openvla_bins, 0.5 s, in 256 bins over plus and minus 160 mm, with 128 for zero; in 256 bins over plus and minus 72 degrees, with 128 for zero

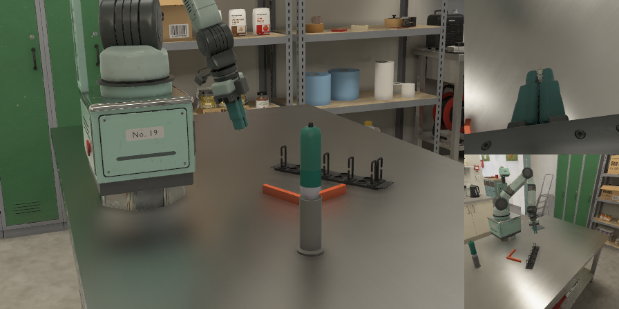R 21 -80 1593, 29 91 30, 44 -40 81, 6. Camera 449, -3 -96 -26

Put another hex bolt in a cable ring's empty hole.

182 126 85 133 132 152 0
